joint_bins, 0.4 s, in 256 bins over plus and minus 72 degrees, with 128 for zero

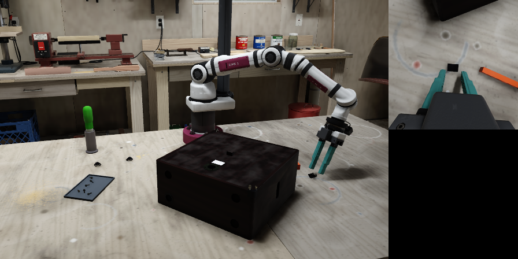R joints -43 68 54 -44 85 105, 417 279 31, 7 -37 -93, -98 -20 0, 32. Camera 1333 -389 553, -91 24 -34, 26 97 0

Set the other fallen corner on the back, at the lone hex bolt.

129 130 128 128 126 129 102
